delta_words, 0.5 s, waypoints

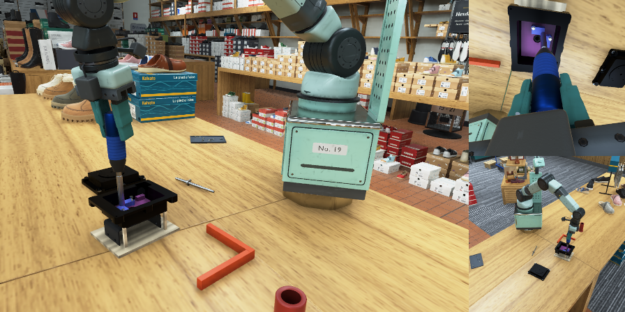R -218 163 605, 9 98 20, -91 1 41, 34. Camera 389, 1 32 95, 100 -4 0

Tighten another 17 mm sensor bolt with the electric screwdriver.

R down 4 tipaway 0 close 10
